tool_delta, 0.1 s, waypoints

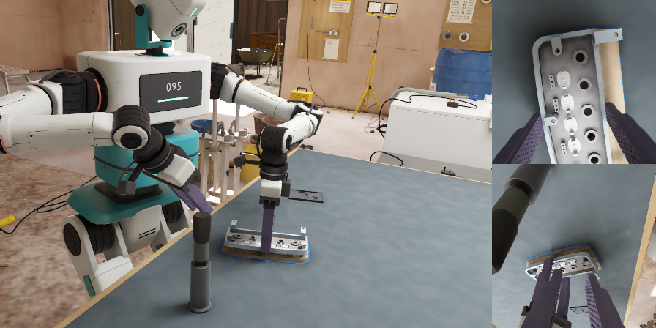R -75 393 842, 42 77 48, -75 0 66, 32. L 86 528 971, 0 100 0, 12 0 99, 82. Base. Camera 566, 2 33 95, 100 -6 0

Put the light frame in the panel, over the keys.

R500500500500500499500 L500500506500500500490 B500500499
